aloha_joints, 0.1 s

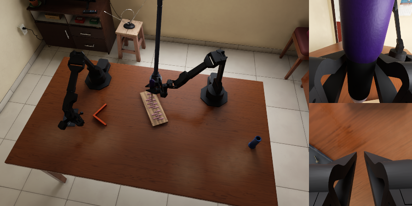R joints 1 23 92 10 65 26, 506 -435 57, 1 15 -99, 49 86 14, 13. L joints 69 6 126 -1 -42 0, 244 -15 222, 35 -94 1, -94 -35 0, 29. Camera 1114 200 1395, -54 -10 -83, -18 98 -1
[1.206, 0.106, 2.194, -0.013, -0.737, 0.008, 0.45, 0.011, 0.397, 1.598, 0.166, 1.141, 0.457, 0.20]

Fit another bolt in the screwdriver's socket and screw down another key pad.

[1.206, 0.106, 2.194, -0.013, -0.737, 0.008, 0.29, -0.075, 0.378, 1.618, 0.120, 1.141, 0.361, 0.20]
